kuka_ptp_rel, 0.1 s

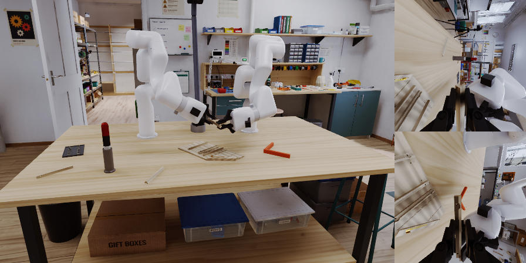R joints 49 3 -31 135 75 63 138, 418 -22 946, -15 85 -51, -8 50 86, 18. L joints -10 12 25 138 103 64 -61, 475 30 934, 17 -96 -20, 4 -20 98, 16. Camera 1562 -283 1245, -94 17 -30, 17 98 0

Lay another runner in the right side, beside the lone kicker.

R: PTP_REL {A1 -0.06, A2 -0.07, A3 -0.04, A4 0.05, A5 -0.09, A6 0.04, A7 -0.01}
R: GRIP(0.0)
L: GRIP(13.8)
